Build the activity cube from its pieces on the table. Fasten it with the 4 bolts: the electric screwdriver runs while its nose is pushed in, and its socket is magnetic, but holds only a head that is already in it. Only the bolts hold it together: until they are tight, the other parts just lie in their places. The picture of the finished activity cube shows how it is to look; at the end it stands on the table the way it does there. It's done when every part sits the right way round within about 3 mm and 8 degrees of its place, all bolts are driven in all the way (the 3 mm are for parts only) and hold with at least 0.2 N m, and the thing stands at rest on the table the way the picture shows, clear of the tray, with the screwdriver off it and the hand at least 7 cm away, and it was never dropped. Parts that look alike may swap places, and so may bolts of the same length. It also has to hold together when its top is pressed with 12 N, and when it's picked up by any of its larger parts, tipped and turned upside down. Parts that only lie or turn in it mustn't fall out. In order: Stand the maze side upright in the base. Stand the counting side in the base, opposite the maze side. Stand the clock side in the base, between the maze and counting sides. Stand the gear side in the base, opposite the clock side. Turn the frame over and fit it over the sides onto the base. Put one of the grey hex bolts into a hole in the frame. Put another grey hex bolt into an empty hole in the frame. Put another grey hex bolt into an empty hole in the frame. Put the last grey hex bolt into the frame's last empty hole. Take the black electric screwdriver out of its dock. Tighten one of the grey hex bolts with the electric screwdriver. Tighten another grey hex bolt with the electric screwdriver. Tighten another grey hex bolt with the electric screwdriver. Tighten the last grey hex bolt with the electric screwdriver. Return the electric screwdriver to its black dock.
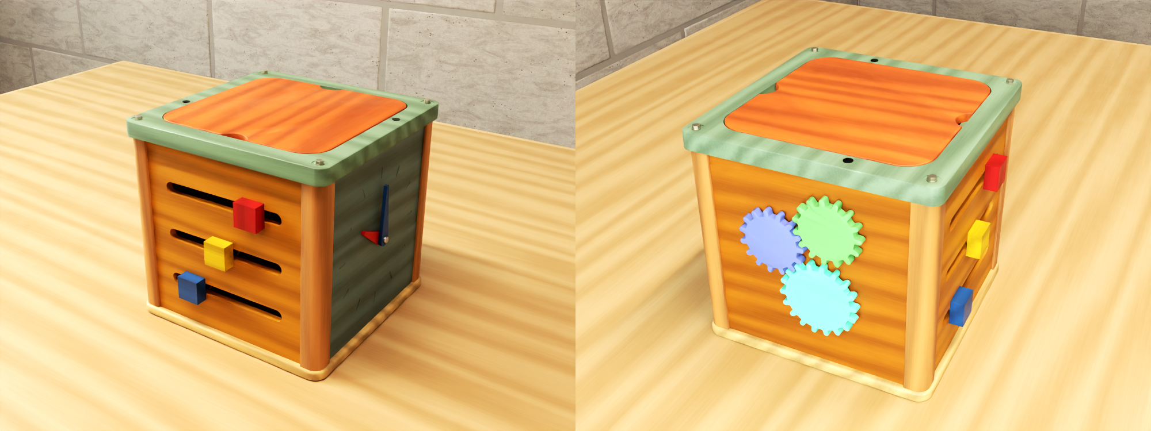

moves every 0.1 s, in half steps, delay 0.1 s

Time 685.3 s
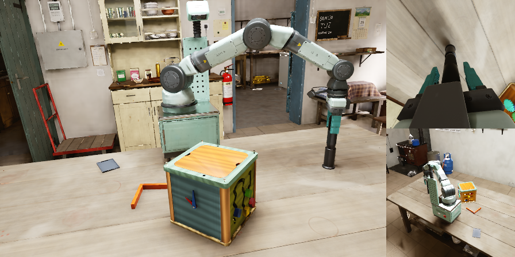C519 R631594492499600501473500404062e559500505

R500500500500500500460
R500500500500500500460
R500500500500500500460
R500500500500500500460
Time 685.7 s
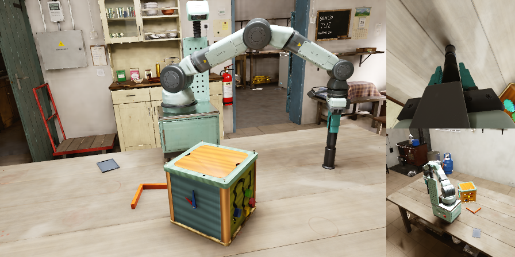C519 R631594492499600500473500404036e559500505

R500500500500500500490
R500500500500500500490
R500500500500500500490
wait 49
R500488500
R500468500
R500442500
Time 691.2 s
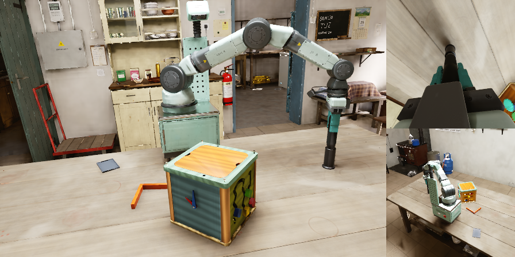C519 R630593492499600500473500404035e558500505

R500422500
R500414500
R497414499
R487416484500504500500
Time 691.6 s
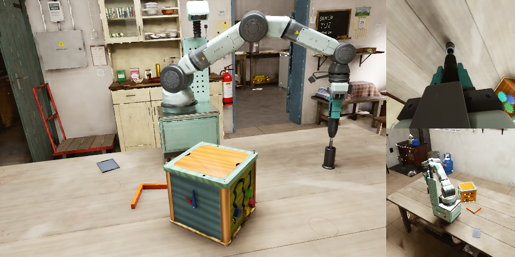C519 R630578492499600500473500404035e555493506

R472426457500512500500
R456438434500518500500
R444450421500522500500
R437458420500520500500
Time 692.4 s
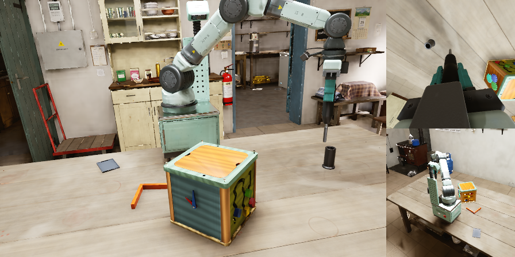C519 R609556466499600501452500412035e539477499

R418474430500518500500
R412474432498518501500
R410472437498518501500
R408470443501518502500
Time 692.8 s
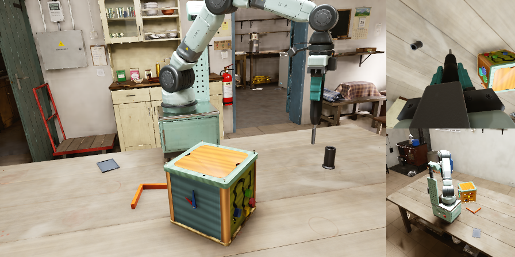C519 R591551452500600500441500419035e527470495

R408470444501518502500
R402470445500520500500
R405470452500520500500
R403472457500520500500
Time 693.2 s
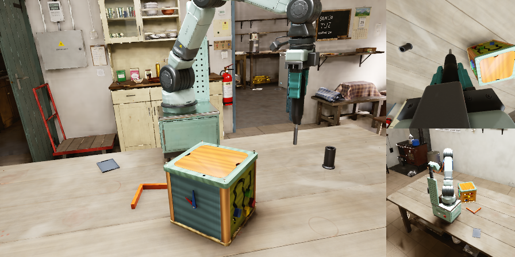C519 R572545440500600501431500428035e516464494

R400472461500522500500
R398476468500522500500
R399480474500524500500
R413488483500522500500
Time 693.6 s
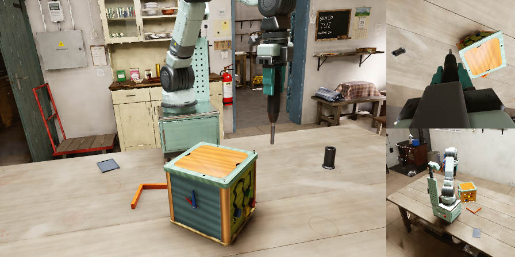C519 R551540433500600501420501440035e506459496

R442500489501516502500
R468506496501510502500
hold
hold
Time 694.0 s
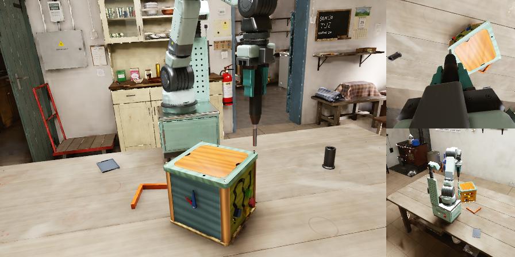C519 R540541431500600502414500449035e501457498

hold
R500498500
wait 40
R500500500
R500504500500502500500
R500510500
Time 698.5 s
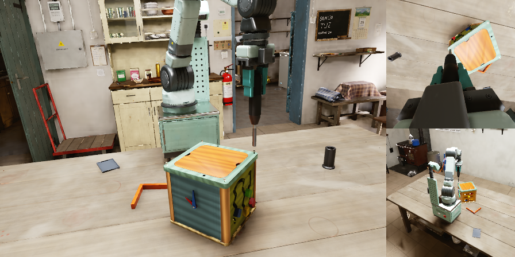C519 R540541431500600501414500449035e501457498

R502510499
R500510500
R501510502
R501510502
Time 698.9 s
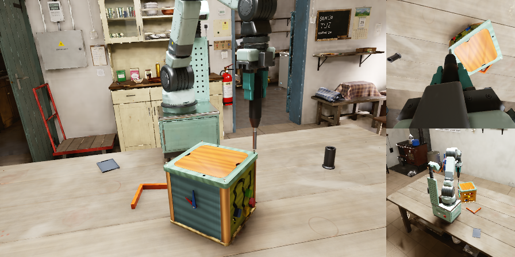C519 R540543431500600501414500449035e501457497

R500510500
R499510498
R499512498
hold
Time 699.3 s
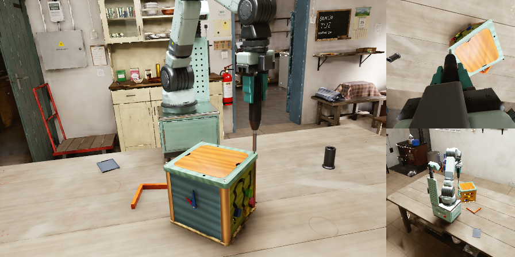C519 R540545431500600502414501449035e501458496

hold
hold
R504508498
hold
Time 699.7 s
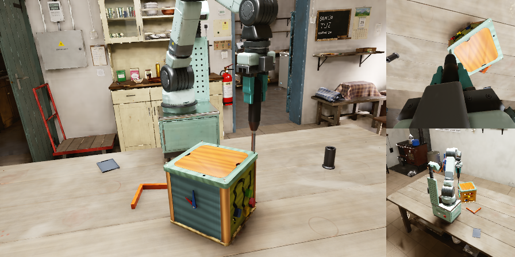C519 R540545431498600502414500449035e502458496

R502508499
R502508499
hold
R502510499
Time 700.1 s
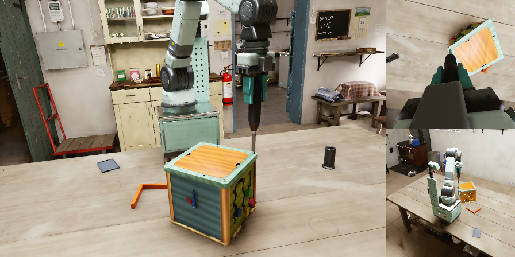C519 R540546431499600502414500449035e502458496

hold
R502508499
hold
R495508498500500504500
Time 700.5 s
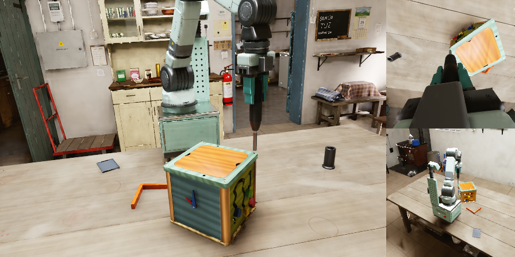C519 R541546431501600502414502449035e501458496

hold
R499510503
hold
hold
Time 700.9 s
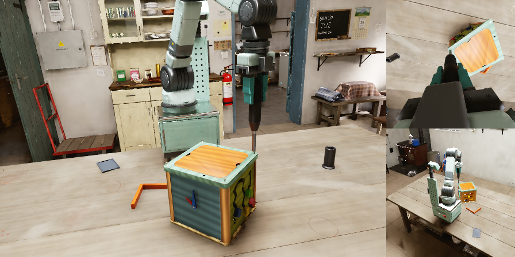C519 R540546431499600502414501449035e502458496

hold
hold
hold
hold
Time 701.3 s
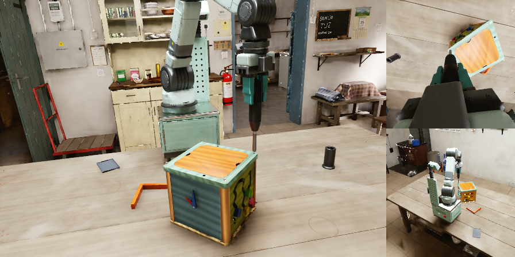C519 R540546431500600502414501449035e502458496

hold
hold
hold
hold
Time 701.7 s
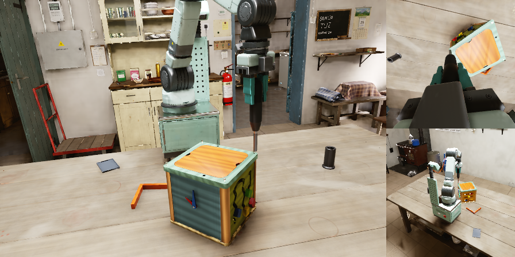C519 R541546431501600501414502449035e501458496

R499510503
R501510502
hold
hold
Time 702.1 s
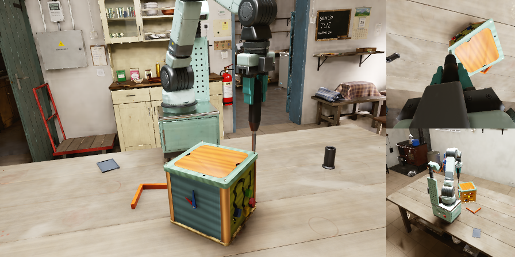C519 R540546431500600503414501449035e502458496

hold
hold
hold
hold
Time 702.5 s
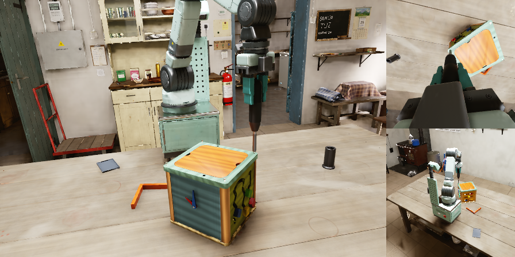C519 R540546431500600501414500449035e502458496

hold
hold
hold
hold
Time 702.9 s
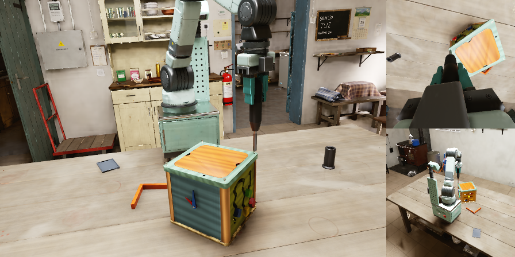C519 R541546431501600502414502449035e501458496

hold
hold
hold
hold
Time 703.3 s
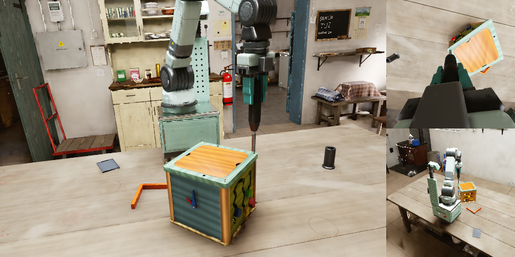C519 R540546431499600502414500449035e502458496

hold
hold
hold
hold
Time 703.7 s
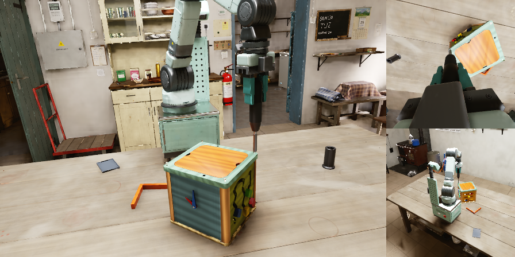C519 R540546431500600501414501449035e501458496

hold
hold
hold
hold
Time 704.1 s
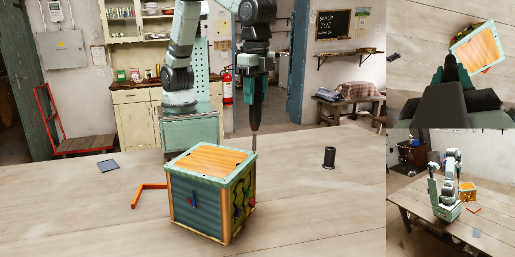C519 R541546431500600503414502449035e502458496

hold
hold
hold
hold
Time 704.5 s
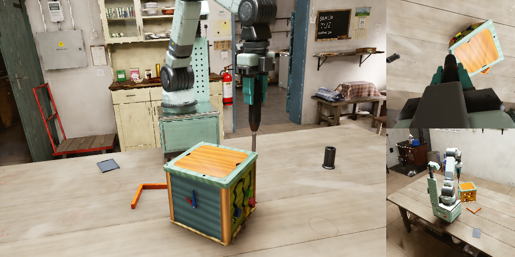C519 R540546431499600502414500449035e502458496

hold
R496508500
hold
hold
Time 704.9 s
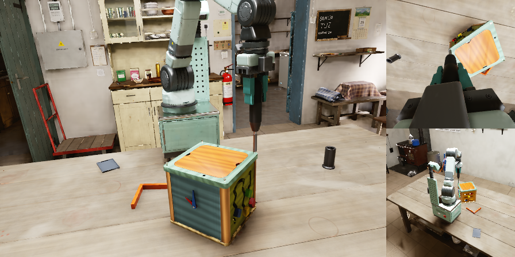C519 R540546431500600501414501449035e501458496

hold
Re490502491
R499506498
R496502500
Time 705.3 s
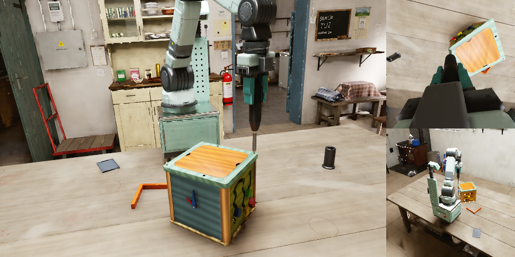C519 R541546431500600503414502449035e501458495

R494500502
R497500503
R500498500
R500496500
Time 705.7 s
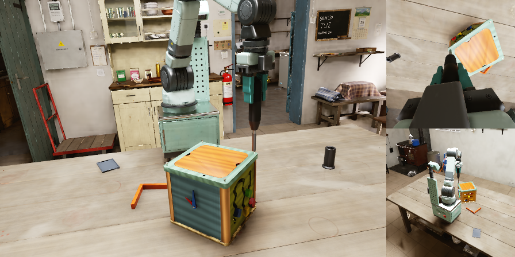C519 R540545431500600502414501449035e500458496

R500496500
R498492501
hold
hold
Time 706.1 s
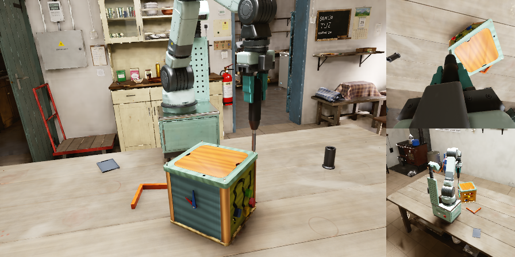C519 R540544431499600502414501449035e500458496

hold
hold
hold
hold
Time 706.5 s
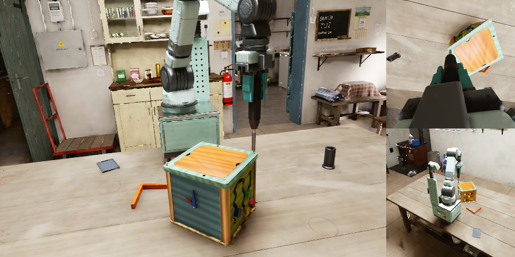C519 R540544431499600502414501449035e500458496

hold
hold
hold
hold
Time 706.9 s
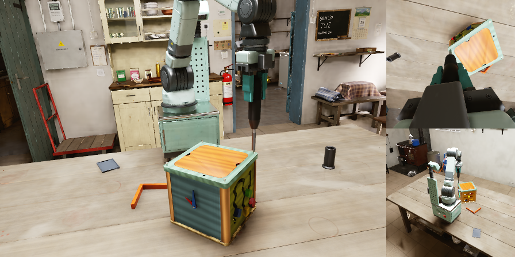C519 R540544431499600502414501449035e500458496

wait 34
R502500499
R503504501497500499500
R503508501
R503510501
R500512500
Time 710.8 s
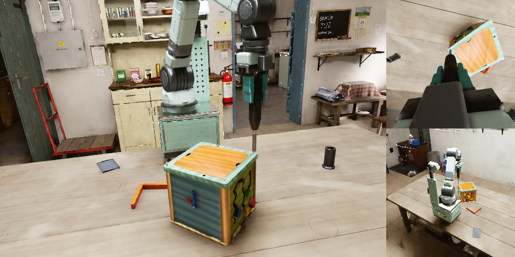C519 R540545431500600501414500449035e500457496

hold
R500506500
hold
R500508500
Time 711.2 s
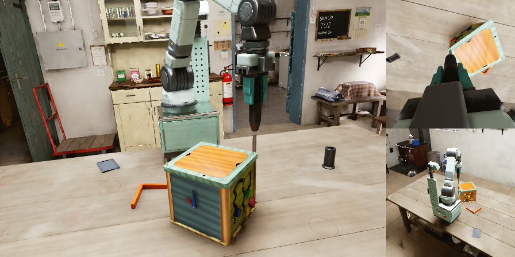C519 R540546431500600501414500449035e500458496

R500508500
R500508500
R500508500
hold
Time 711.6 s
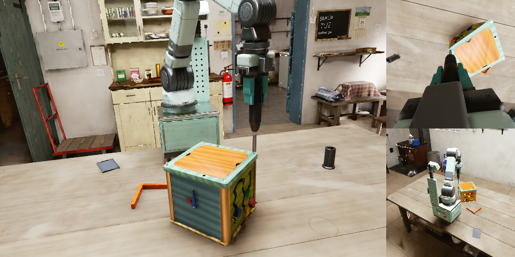C519 R540546431500600501414500449035e500458496

R500508500
R500510500
hold
hold
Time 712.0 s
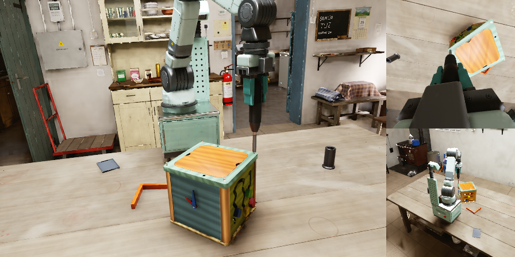C519 R540546431500600501414500449035e500458495

hold
hold
R500508500
hold
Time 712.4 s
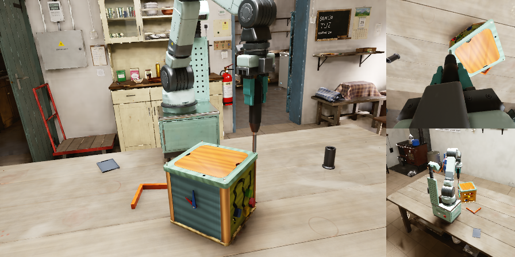C519 R540547431500600501414500449035e500458495

R500510500
hold
hold
hold
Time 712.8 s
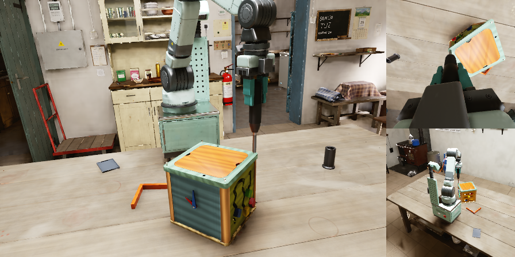C519 R540547431500600501414500449035e500458495

hold
hold
hold
R500510500
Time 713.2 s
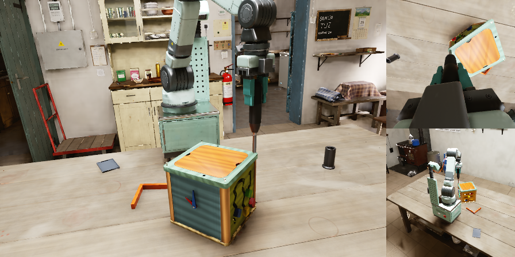C519 R540547431500600501414500449035e500458495

hold
hold
hold
hold
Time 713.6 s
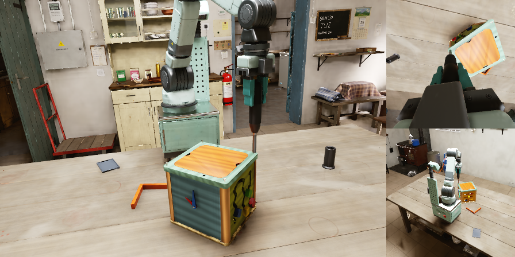C519 R540547431500600501414500449035e500458495

hold
hold
hold
hold
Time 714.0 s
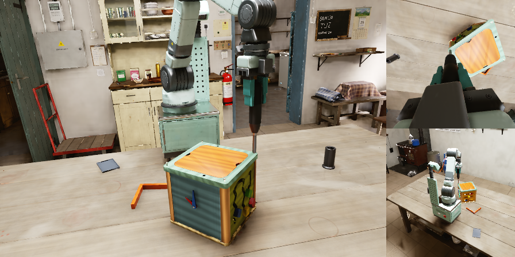C519 R540547431500600501414500449035e500458495

hold
R500510500
hold
hold
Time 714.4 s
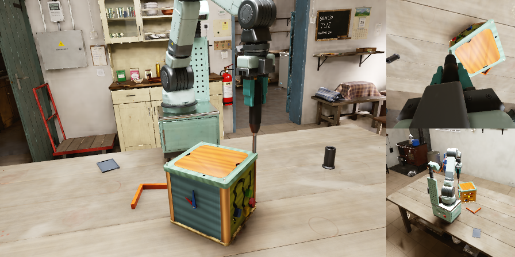C519 R540547431500600501414500449035e500458495

hold
hold
hold
hold
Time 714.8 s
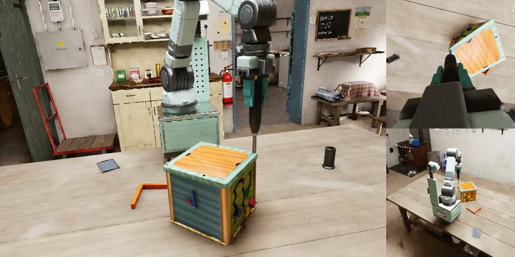C519 R540547431500600501414500449035e500458495

R500510500
hold
hold
hold
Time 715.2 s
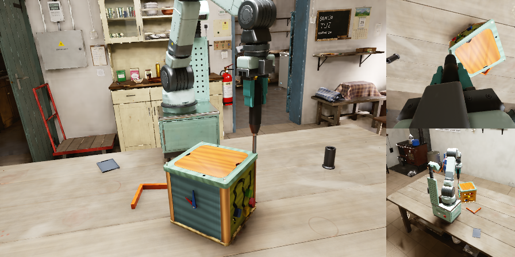C519 R540548431500600501414500449035e501458495

hold
hold
hold
hold
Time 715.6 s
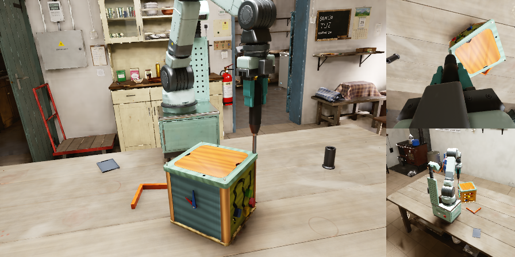C519 R540548431500600501414500449035e501458495

hold
hold
R500510500
hold
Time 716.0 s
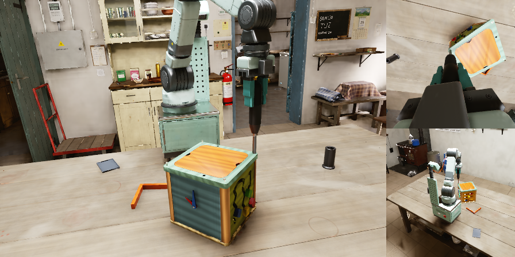C519 R540548431500600501414500449035e501458495

hold
R500508500
hold
hold
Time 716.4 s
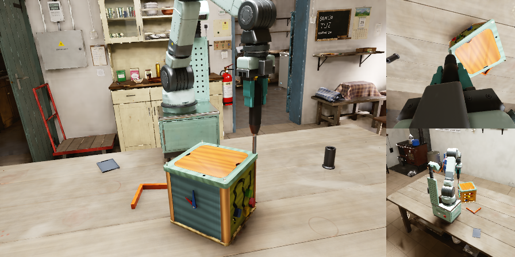C519 R540548431500600501414500449035e501458495

hold
R500506500
R500498500
R500492500
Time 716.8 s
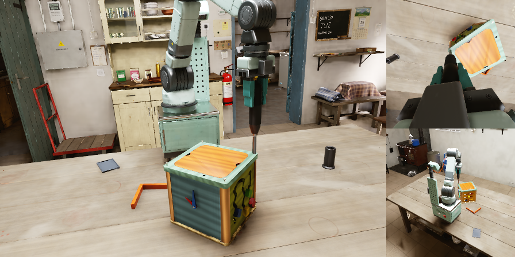C519 R540548431500600501414500449035e501458495

R500494500
hold
hold
hold
